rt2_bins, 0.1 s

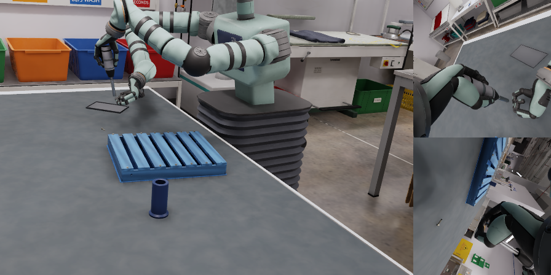R 560 -14 98, 89 8 -44, -7 100 4, 0, tips 15 34 90, 16 43 91, 6 37 57. L 587 -18 240, -19 1 -98, -70 70 14, 25, tips 13 -18 104, 20 -54 105, 5 -57 105. Base. Camera 1026 1486 567, -46 -82 -35, -88 46 9

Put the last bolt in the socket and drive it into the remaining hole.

0 128 128 132 128 128 128 255 128 128 128 128 128 128 128 128 128 128 128 132 128 128 128 222 128 128 128 128 128 128 128 128 128 128 128 128
